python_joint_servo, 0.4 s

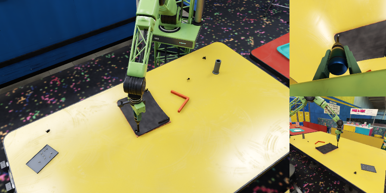R joints -5 49 83 0 48 48, 980 84 917, 0 0 -100, -68 -73 0, 36. Torso joints 630. Base. Camera 1731 430 1971, -63 -25 -73, -34 94 -3
arm.servo_j([-0.092, 0.850, 1.451, -0.002, 0.838, 0.845])
arm.gripper.move(0.036)
torso.move(0.630)
base.move(0.000, 0.000, 0.000)

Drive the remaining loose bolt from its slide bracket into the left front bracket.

arm.servo_j([-0.092, 0.852, 1.449, -0.002, 0.836, 0.845])
arm.gripper.move(0.026)
